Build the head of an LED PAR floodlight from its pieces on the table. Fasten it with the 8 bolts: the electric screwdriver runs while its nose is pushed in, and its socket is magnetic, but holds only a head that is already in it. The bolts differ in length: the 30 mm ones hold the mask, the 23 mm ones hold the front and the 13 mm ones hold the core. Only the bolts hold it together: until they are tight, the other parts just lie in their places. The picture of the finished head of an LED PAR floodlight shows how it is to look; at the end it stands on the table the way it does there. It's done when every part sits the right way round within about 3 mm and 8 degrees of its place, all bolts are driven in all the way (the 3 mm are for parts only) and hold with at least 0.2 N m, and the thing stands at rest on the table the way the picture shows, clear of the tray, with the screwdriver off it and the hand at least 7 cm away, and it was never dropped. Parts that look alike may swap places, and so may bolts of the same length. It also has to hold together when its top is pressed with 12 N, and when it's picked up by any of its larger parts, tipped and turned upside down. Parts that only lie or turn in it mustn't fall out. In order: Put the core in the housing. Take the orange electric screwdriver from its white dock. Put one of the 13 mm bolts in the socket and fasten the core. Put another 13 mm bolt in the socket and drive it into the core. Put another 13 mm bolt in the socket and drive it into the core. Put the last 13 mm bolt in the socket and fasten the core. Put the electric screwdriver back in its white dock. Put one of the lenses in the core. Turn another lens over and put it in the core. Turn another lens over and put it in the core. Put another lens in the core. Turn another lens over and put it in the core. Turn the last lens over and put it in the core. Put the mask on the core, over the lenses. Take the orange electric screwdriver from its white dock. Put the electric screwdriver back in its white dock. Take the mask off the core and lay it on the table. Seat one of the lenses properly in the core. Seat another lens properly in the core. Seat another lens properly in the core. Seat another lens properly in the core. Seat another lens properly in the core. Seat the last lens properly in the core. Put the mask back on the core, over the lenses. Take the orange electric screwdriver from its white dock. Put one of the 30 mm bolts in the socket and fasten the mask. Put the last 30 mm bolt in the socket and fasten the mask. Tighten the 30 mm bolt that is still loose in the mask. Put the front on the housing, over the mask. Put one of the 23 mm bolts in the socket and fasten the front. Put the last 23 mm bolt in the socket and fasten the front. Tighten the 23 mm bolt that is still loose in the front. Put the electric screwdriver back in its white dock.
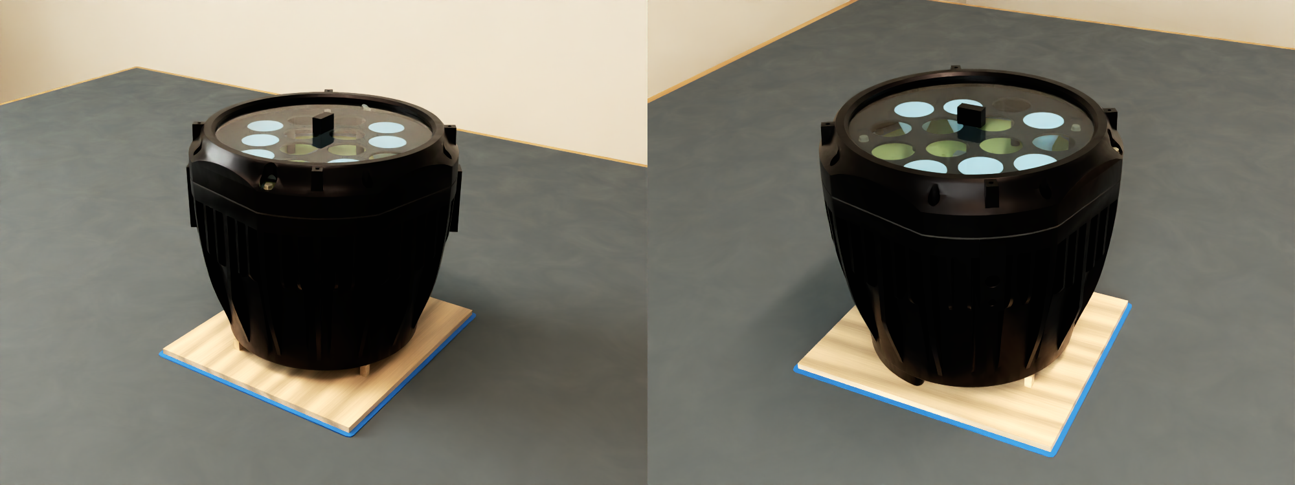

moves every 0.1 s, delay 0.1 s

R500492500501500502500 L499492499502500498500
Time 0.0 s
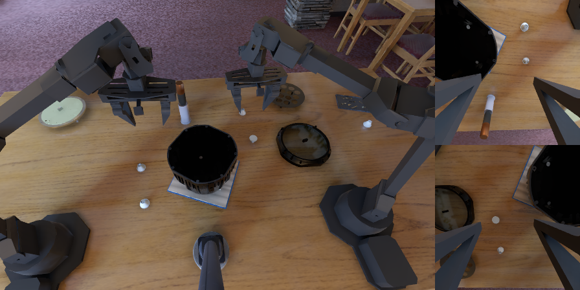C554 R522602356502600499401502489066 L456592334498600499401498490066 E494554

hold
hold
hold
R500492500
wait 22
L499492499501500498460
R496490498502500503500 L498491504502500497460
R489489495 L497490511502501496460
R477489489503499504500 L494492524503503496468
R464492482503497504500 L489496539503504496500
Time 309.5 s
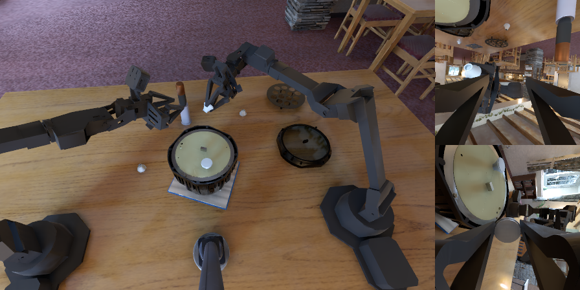C554 R488608358446551433464414464031 L464601365565538566427510567046 E494554

R504499476540484481500 L450523466476499522500
R505492484539486484500 L460528475478499520500
R506485491539489485500 L467535483478498520500
R507477497541492486500 L470545487476498520500
R507474500541494488500 L470554489474498522500
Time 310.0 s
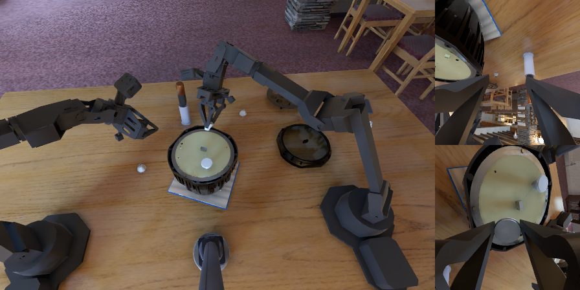C554 R490615350482592464456460420031 L446617353544579543423508563046 E494554

R506474501538496490500 L466558487471497523500
R504478500532497494500 L464557483471498523500
R504487500524498497500 L465555479472498521500
R504496500516499500500 L470551480476498518500
R503501499 L478544485482498513500
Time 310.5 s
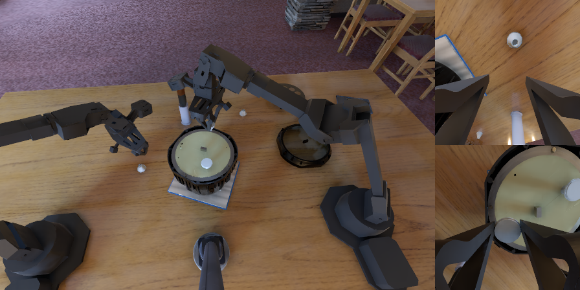C554 R491615350497600500457499410031 L433642345515599509419507558046 E494554

R502500498 L484538491488498509500
R501495497 L490531496
R501489496 L494523500
L497515502
hold
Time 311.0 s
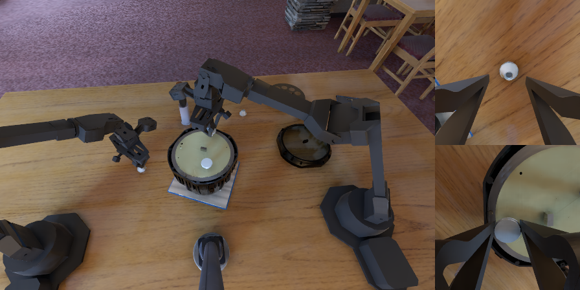C554 R492621350498600503457502410031 L429655342506600498417507556046 E494554

L499503503
hold
L499499502
hold
hold
hold
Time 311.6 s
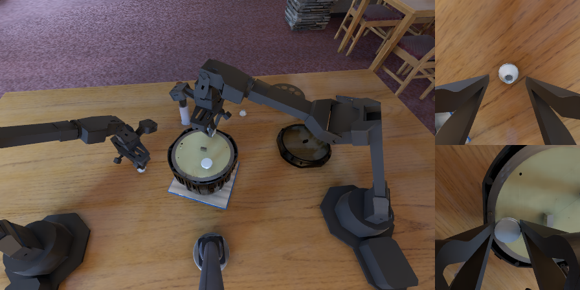C554 R492621350498600503457502410031 L429656342506600498417507556046 E494554

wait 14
R500482497 L499500503
R499483496 L499504503
R499485496 L499508503
R499485495 L499510503
R499485495 L498512503
R499485496 L498514503
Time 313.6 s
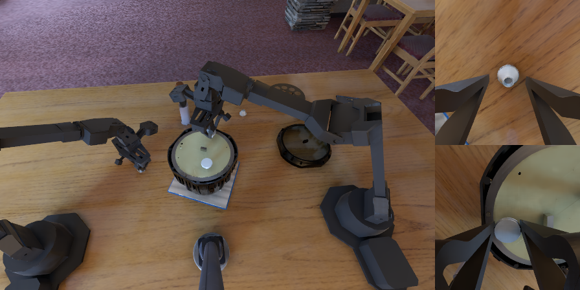C554 R491622350498600503457502410031 L429659343506600498417506556046 E494554

L498513503
R500483497
hold
hold
L500498502501500499496
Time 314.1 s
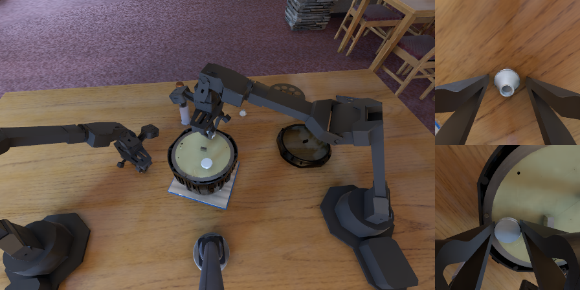C554 R491623349498600503457502410031 L428663343506600498417506556046 E494554

hold
L500498502501500499496
hold
L500498502500500499496
hold
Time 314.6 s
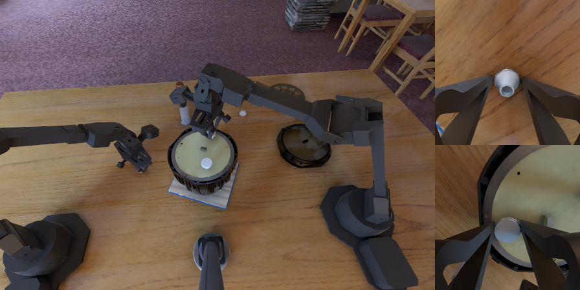C554 R491623349498600503457502410031 L428663343506600498417506556034 E494554

L500498502500500500496
hold
L501498501501500500496
hold
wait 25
R500482498502500504514
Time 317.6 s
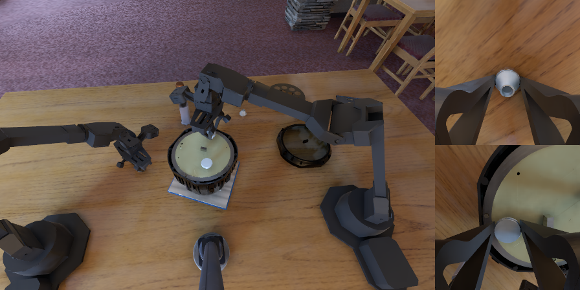C554 R491622349498600503457502410031 L428663343506600498417506556031 E494554

hold
hold
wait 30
R499483498 L502495502
R498485499502500503500 L503487505502500498500
R498486500501500502500 L505478507503500497500
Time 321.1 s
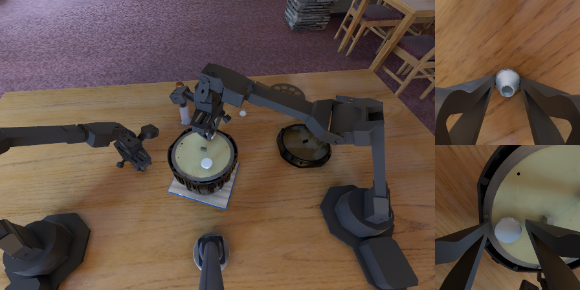C554 R492623349498600503457502410045 L428663343506600498417506556031 E494554

R498483501 L509467510505501496500
R498479501500501503500 L515456515509502494500
R497475501498502504500 L521448521512503492500
R497470502495503506500 L527442527516504490500
R497469505489506509500 L534436534519504487500
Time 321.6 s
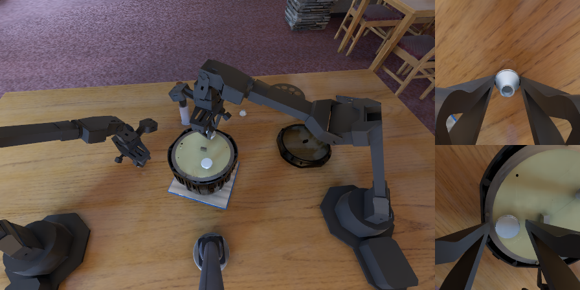C554 R491619349498600502457502410045 L430655345509600501418507557031 E494554

R497469509482508513504 L537432538522504485500
R496469513474510518500 L539429539523504484500
R495465518467512522500 L540430538525504483500
R496455524462513528497 L543435538526503482500
R499446529460513531500 L547442538528503481500
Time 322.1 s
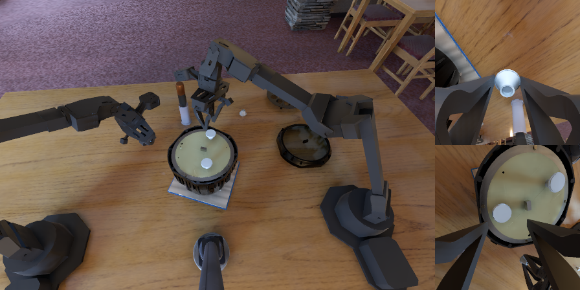C554 R490611351482596477451471418049 L442635358525594523421506561031 E494554

R505438533462512534500 L553445539530503478500
R511435536465511534500 L557446538533503476500
R517435537469510535500 L560445536534504474500
R520440538472510534500 L559443531535504472500
R518453536477511531500 L557436525536505470500
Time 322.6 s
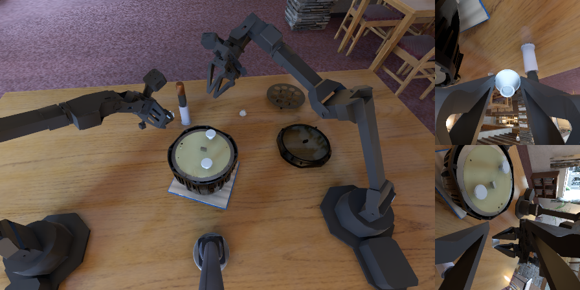C554 R492592364443559442463419454046 L460619372548570553425502566031 E494554

R514462530482511527500 L554430518536505469500
R505470516488509521500 L550426509536506468500
R498474501494506515500 L544425501535506468500
R494476491 L536427493532507470500
R495477487 L526434489528506474500
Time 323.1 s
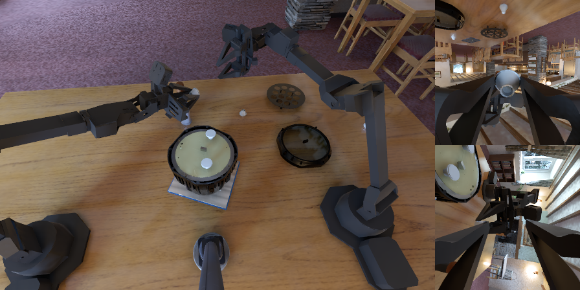C554 R495586376422521441487402483046 L481595379571512569430500572031 E494554

L516446489521504480500
R499478488 L510458490515503485500
hold
hold
L502482497
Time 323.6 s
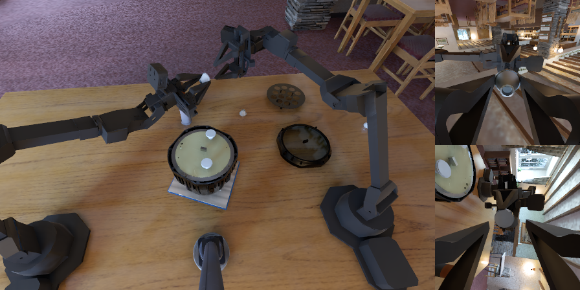C554 R494585375422520441488402484046 L486583376574484566433498574031 E494554

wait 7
R501479491
R498480489
R495481487
R493481484503499504500
R492482483
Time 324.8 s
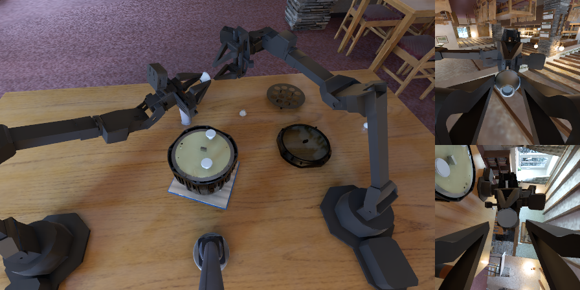C554 R492586374421520441488402484046 L487583376573483566433498574031 E494554

R492482483
R492481484
R491481483
R492481483
R494481485
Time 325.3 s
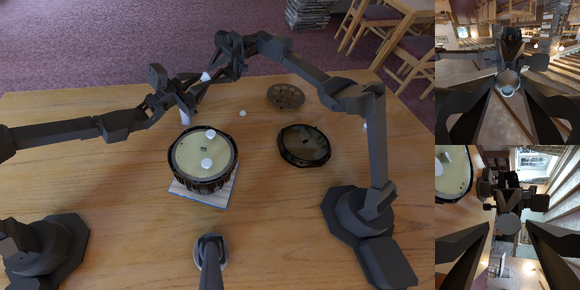C554 R488587371422519441488402484046 L487583376573483566433498574031 E494554

R498480488503499504496
hold
R503479493503500504496
hold
R503479493503500504496
